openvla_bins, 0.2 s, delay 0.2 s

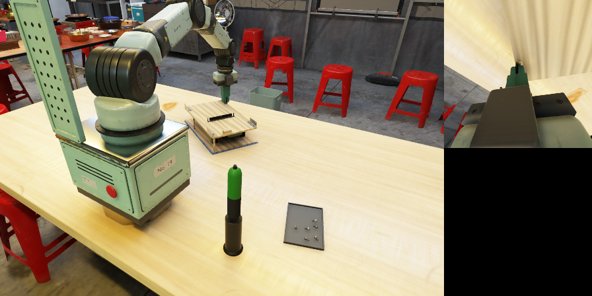R 15 -218 1326, 1 86 51, -90 23 -36, 4. Camera 579, -1 -86 -51

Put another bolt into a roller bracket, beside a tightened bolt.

128 127 128 128 128 128 54
